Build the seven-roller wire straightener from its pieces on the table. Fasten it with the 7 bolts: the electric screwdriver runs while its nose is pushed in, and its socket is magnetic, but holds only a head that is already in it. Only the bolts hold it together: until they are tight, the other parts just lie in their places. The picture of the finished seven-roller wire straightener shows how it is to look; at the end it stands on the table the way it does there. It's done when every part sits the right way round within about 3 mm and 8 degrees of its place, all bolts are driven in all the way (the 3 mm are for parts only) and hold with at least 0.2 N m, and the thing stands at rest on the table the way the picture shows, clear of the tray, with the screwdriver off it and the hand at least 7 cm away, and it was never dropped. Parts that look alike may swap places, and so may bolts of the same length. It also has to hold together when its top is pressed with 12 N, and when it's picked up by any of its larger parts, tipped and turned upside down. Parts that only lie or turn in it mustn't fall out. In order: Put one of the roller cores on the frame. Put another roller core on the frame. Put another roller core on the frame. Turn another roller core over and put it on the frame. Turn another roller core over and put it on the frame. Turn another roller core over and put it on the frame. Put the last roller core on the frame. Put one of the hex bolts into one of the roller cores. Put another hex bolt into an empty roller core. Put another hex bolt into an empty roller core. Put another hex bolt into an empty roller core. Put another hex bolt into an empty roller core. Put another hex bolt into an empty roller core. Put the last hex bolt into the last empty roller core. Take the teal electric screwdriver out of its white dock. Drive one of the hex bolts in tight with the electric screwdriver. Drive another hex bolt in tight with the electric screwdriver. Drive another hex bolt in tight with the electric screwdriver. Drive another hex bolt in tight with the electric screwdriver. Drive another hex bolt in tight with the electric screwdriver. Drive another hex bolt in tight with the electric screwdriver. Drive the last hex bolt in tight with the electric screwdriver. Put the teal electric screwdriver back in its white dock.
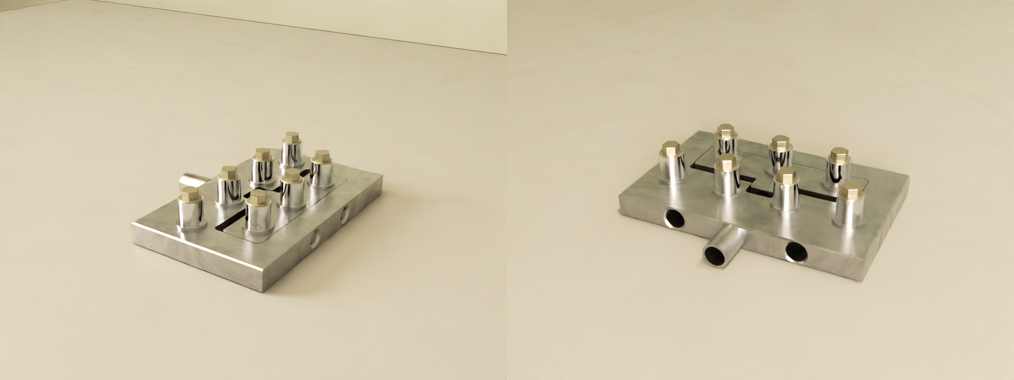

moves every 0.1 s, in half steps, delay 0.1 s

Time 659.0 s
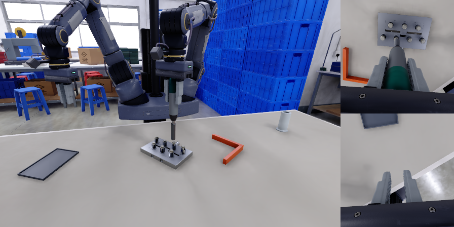C522 R400553410499600500405499530020e406455477 L503546386500600500422500562031e534469456

hold
hold
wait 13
L502502502
L500506502
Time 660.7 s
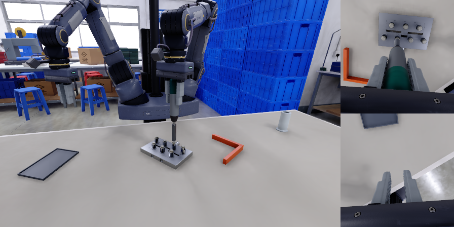C522 R400553410499600500405499530020e406455477 L503546386500600500422500562031e534469455

L500510504
L500510504
L502510502
L502510502
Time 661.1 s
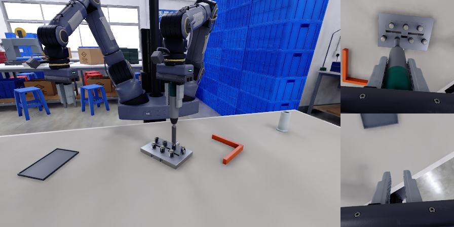C522 R400553410499600500405499530020e406455477 L503548386500600499422501562031e534469455

hold
L500508504
hold
hold
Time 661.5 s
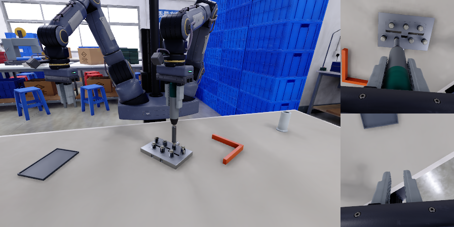C522 R400553410499600500405499530020e406455477 L503549386501600500422501562031e534470455

L502506502
L502504502
hold
L500506502
